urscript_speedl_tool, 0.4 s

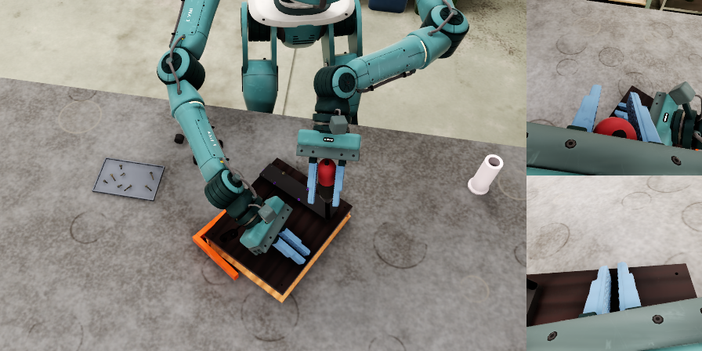R 81 1005 454, 74 52 -43, -50 -1 -87, 11. L 114 841 491, -9 60 -80, -97 11 19, 34. Base. Camera 1830, 0 84 54, 100 0 0

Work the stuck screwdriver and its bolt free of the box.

speedl(in_tool([0.000, 0.000, 0.000, 0.00, 0.00, 0.00]), a=5) # right
rq_move(230) # right
speedl(in_tool([0.000, 0.003, -0.002, 0.00, 0.01, 0.00]), a=5) # left
rq_move(231) # left
set_base([0.000, 0.000, 0.000])
